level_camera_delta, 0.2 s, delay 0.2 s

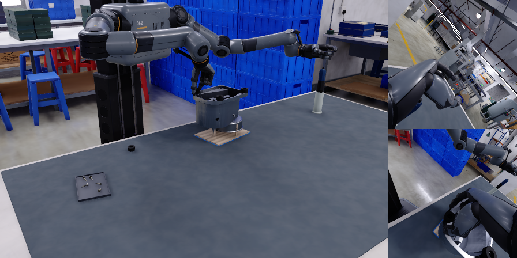R 16 407 1384, -20 98 6, 53 5 85, 30, tips 16 16 124, 27 81 125, 6 44 74, -13 40 66. L 611 309 1637, 7 0 -100, -100 0 -7, 27, tips 17 -17 124, 26 -76 125, 6 -44 74, -13 -40 67. Base. Camera 613, 0 39 92, 100 0 0

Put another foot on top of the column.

R500500500500500500498t500500500i500495500m500500501r500500501 Lt500499500i500500500m500500500r500500500 B500500500
